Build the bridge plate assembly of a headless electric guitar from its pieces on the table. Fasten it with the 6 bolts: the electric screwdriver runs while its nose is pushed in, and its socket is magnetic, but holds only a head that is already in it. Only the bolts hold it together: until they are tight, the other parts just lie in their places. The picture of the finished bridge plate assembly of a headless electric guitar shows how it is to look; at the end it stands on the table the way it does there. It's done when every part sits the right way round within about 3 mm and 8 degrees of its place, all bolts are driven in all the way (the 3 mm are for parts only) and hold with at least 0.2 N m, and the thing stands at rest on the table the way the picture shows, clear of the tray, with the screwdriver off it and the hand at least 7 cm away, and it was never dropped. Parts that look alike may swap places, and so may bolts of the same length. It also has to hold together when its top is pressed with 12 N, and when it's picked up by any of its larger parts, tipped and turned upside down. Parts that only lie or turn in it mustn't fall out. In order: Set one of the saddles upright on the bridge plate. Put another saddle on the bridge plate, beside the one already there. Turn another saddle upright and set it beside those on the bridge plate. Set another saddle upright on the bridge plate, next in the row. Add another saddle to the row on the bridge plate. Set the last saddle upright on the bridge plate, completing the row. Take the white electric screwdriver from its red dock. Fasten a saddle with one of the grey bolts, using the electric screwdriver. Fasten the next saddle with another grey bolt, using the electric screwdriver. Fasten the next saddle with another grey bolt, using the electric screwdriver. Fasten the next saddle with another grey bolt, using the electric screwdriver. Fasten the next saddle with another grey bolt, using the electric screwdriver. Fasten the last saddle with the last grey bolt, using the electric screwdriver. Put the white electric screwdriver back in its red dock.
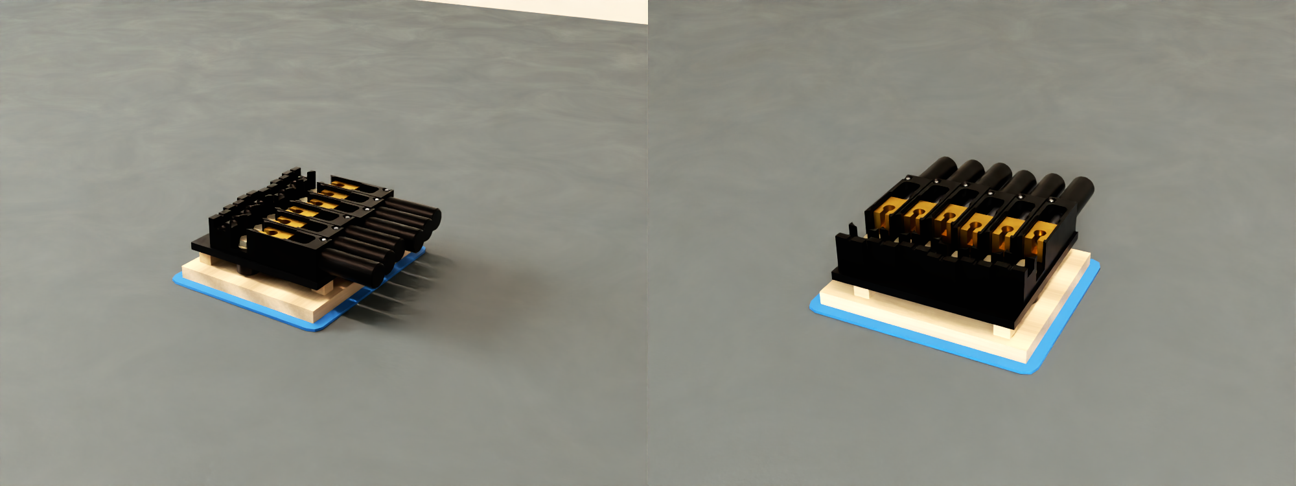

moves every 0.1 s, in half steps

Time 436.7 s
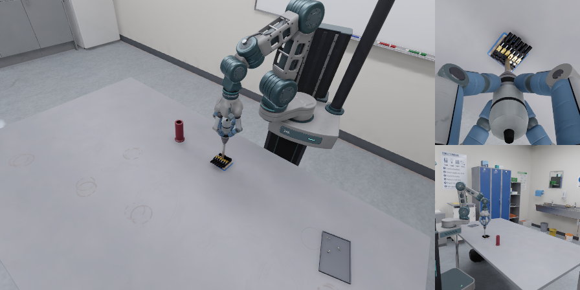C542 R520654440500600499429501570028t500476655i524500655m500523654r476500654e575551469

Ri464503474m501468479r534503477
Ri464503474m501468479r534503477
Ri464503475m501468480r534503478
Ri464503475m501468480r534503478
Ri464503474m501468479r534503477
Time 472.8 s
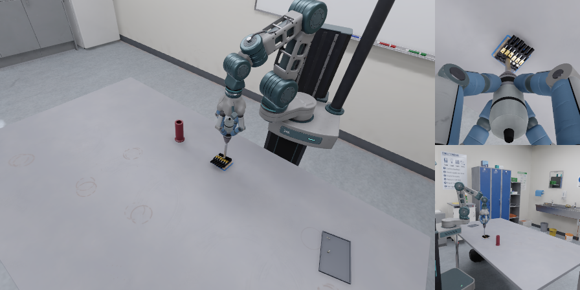C542 R522651439500600500428500570027t500476655i524500655m500523654r477500654e578551470

Ri465501477m501469480r534501477
Ri465501477m501469480r534501477
Ri465501477m501469480r534501477
Ri465501477m501469480r534501477
Ri465501477m501469480r534501477
Ri465501477m501469480r534501477
Ri465501477m501469480r534501477
Ri465501477m501469480r534501477
Ri465501477m501469480r534501477
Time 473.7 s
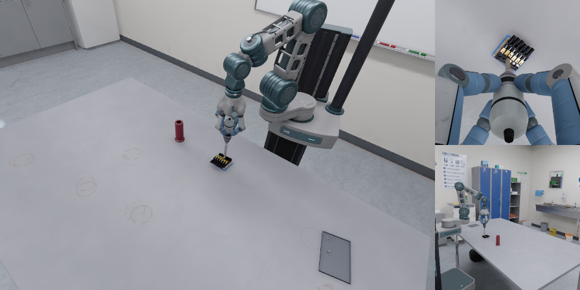C542 R522651439500600500428500570027t500476655i524500655m500523654r477500654e578551470

R500502500i465501477m501469480r534501477
R500506500i465501477m501469480r534501477
R500506500i466501477m501469480r534501477
R500504500i466501477m501469480r534501477
R501504499i465501477m501469480r534501477
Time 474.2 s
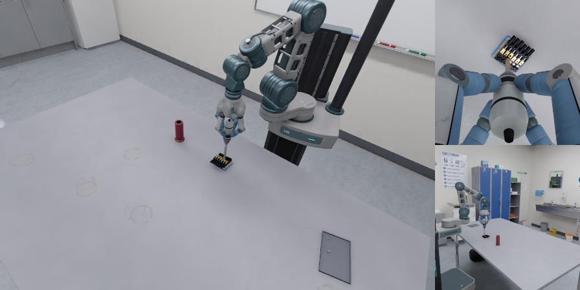C542 R522652438500600500428500570027t500476655i524500655m500523654r477500654e577551469

Ri465501477m501469480r534501477
R500500500i466501477m501469480r534501477
R499500501i466501477m501469480r534501477
R500502500i466501477m501469480r534501477
R501504501i465501477m501469480r534501477
